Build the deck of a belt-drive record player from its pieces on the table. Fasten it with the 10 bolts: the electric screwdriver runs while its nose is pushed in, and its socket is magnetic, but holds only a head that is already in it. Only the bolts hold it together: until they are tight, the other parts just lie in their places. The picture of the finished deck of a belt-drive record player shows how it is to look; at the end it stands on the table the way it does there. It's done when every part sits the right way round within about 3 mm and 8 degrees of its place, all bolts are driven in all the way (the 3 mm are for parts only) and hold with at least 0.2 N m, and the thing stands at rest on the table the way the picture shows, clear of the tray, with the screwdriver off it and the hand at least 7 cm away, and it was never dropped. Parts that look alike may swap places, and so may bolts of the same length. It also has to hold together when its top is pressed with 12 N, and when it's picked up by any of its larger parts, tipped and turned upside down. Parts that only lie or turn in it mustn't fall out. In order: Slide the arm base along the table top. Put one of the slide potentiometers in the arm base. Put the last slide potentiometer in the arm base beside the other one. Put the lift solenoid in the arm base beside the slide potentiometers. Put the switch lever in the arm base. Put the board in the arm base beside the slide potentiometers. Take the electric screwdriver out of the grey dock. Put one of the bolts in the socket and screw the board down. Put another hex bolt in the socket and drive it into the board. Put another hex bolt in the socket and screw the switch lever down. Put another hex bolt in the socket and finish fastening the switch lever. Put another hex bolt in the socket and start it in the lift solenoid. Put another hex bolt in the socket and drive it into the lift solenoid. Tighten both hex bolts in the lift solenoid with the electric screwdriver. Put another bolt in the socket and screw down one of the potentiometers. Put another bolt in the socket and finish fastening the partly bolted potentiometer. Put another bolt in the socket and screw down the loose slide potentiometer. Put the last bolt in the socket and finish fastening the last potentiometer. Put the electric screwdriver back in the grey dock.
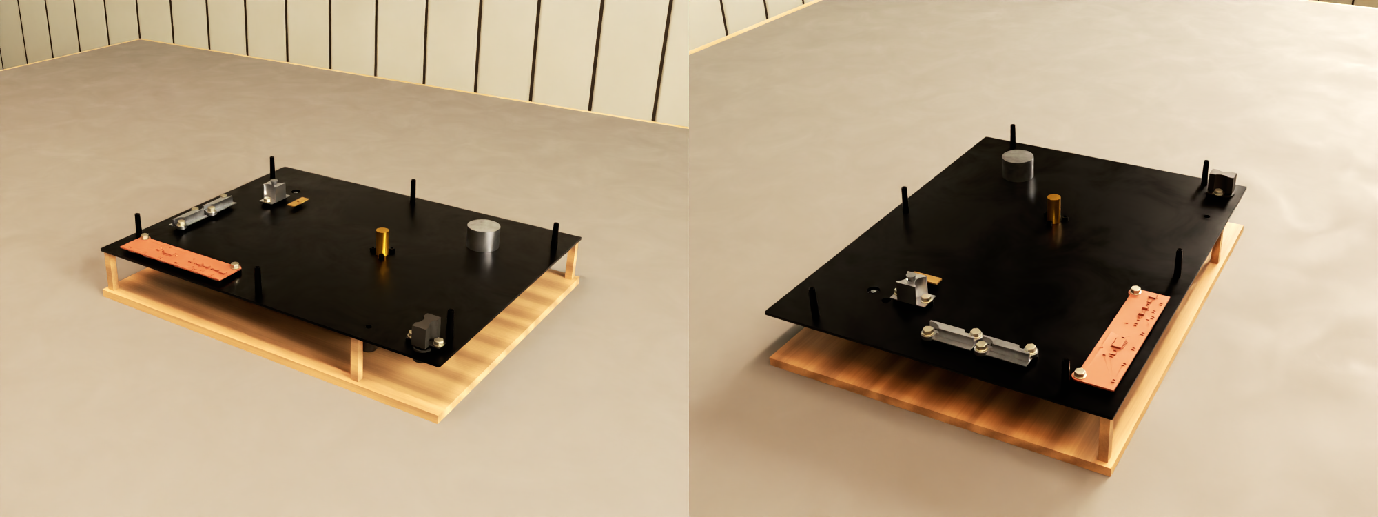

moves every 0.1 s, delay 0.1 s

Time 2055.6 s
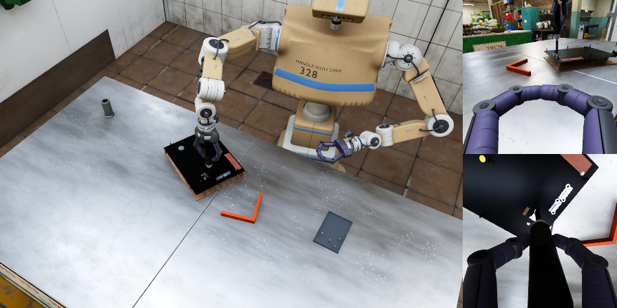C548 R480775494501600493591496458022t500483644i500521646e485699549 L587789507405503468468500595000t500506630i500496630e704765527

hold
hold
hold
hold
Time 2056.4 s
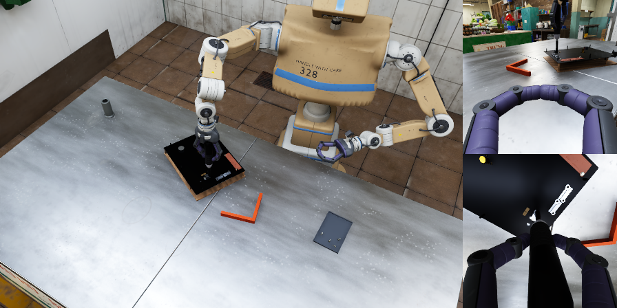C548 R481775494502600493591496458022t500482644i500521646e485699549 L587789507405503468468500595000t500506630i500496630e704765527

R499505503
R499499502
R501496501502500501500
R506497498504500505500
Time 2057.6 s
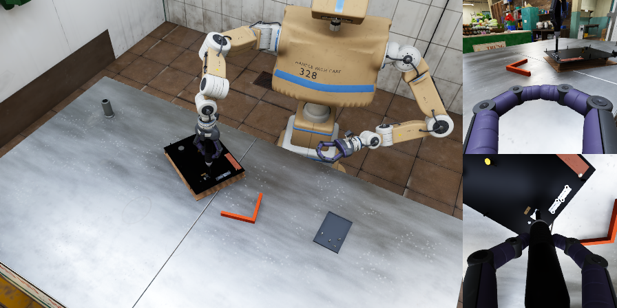C548 R480771495501600494591496458022t500482645i500520646e487694550 L586789507405503468468500595000t500506630i500496630e704765527

hold
hold
hold
hold
hold
hold
hold
hold
hold
hold
hold
hold
hold
hold
Ri500459477
hold
hold
hold
hold
hold
hold
hold
hold
hold
hold
hold
hold
hold
hold
Rt500528486
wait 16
R501495502e503496499
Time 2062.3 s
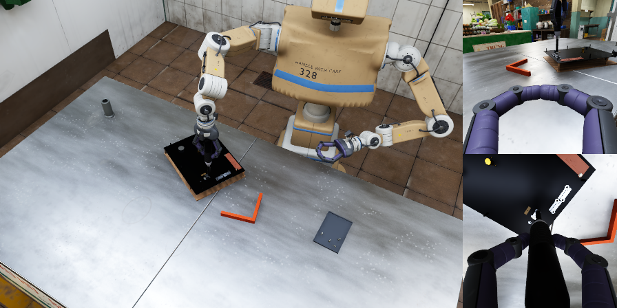C548 R480771495502600494591496458022t500482645i500520646e487694550 L586789507405503468468500595000t500506630i500496630e704765527

R500490502
R497487501500500499500
R493489499e511496494
R491492496500500499500
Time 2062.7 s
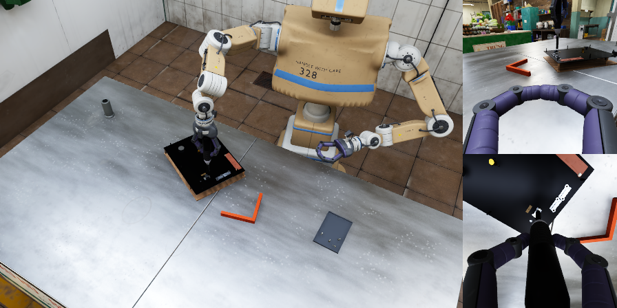C548 R478768494503600494591495458022t500482645i500520646e489691549 L586789507405503468468500595000t500506630i500496630e704765527

R491494495500500499500
R494496496499500499500
R498497499e506501496
hold
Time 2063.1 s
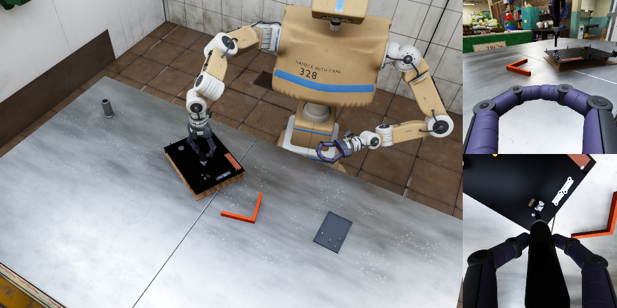C548 R475767492504600494591493458022t500482645i500521646e493692546 L586789507405503468468500595000t500506630i500496630e704765527

hold
hold
hold
hold
hold
hold
hold
hold
hold
hold
hold
hold
hold
hold
hold
hold
hold
hold
hold
hold
hold
hold
hold
hold
hold
Rt500528485
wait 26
Ri500459478
hold
hold
hold
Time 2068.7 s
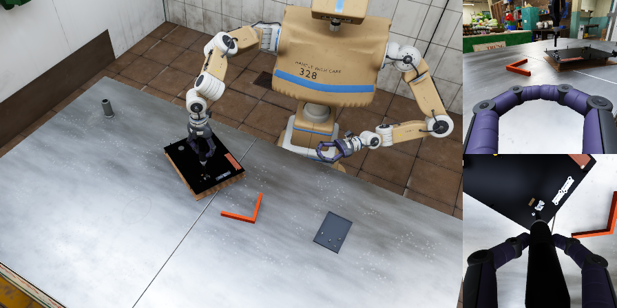C548 R475766492504600494590494458022t500482645i500521646e493692546 L586789507405503468468500595000t500506630i500496630e704765527

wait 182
Ri500460478
hold
hold
hold
hold
hold
hold
hold
hold
hold
hold
hold
hold
hold
hold
hold
hold
hold
hold
hold
hold
hold
hold
hold
hold
hold
hold
hold
hold
hold
hold
hold
hold
hold
hold
hold
hold
hold
hold
hold
hold
hold
R500500502500492500500
R500502502500478500500
R499504502500474500500
R499505501500480500500
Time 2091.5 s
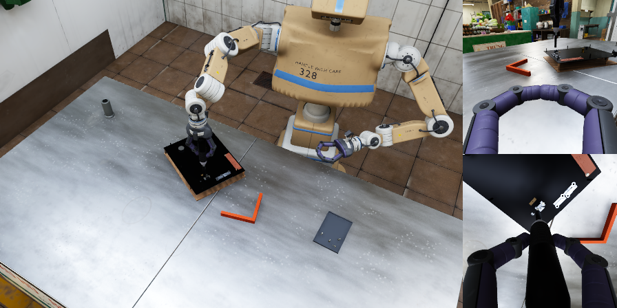C548 R475768492506600495598493481022t500482645i500521646e493692545 L586789507405503468468500595000t500506630i500496630e704765527

R500504501500490500500
R501501502500496500500
hold
hold
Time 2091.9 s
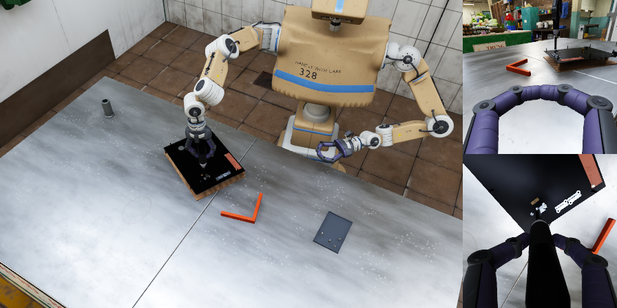C548 R474769492506600496599493490022t500482645i500521646e494693545 L586789507405503468468500595000t500506630i500496630e704765527

hold
hold
R501498502
hold
R501498502
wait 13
R501498502
R501499502
R501500502
R502501503
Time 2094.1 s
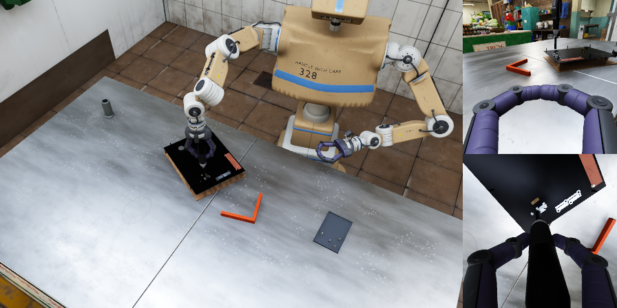C548 R474770492506600496599493490022t500482645i500521646e494693545 L586789507405503468468500595000t500506630i500496630e704765527

R502501503
R502500503
R503499503
R503499503
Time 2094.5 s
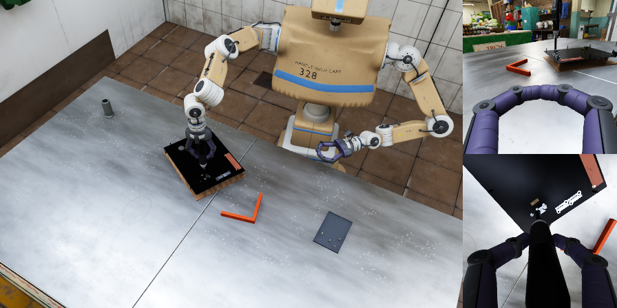C548 R474771492506600496599493490022t500482645i500521646e493693545 L586789507405503468468500595000t500506630i500496630e704765527

R502500503
Rt500528485
R501500502
R502500502
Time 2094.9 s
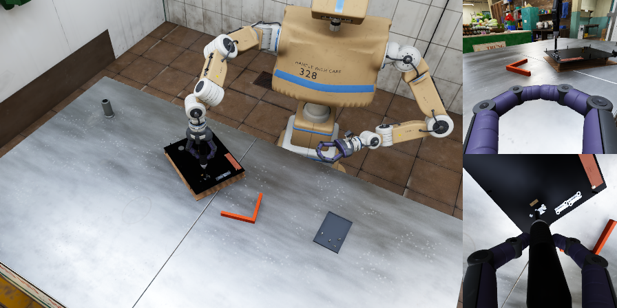C548 R475771492506600496599493490022t500482645i500521646e493693546 L586789507405503468468500595000t500506630i500496630e704765527

R502500503
R501500503
R501500502
R501498502
